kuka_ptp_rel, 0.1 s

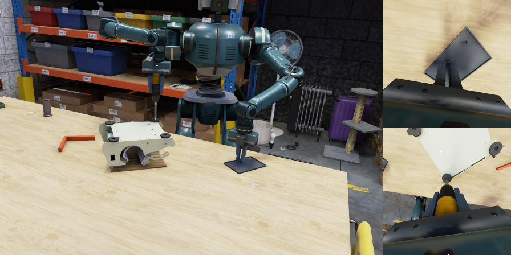R joints 111 62 -107 119 -81 87 55, 391 -262 260, 0 0 -100, 0 -100 0, 35. L joints 72 20 -98 71 -102 71 -154, 513 99 24, -1 0 -100, 47 88 0, 9. Torso joints 414. Base. Camera 1680 -133 579, -94 2 -35, 0 100 6

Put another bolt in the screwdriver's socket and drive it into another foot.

R: PTP_REL {A1 -0.21, A2 0.05, A3 -0.11, A4 0.02, A5 -0.23, A6 -0.20, A7 -0.03}
R: GRIP(0.1)
L: PTP_REL {A1 -0.24, A2 -0.16, A3 -0.08, A4 -0.50, A5 -0.04, A6 -0.28, A7 -0.28}
L: GRIP(9.6)
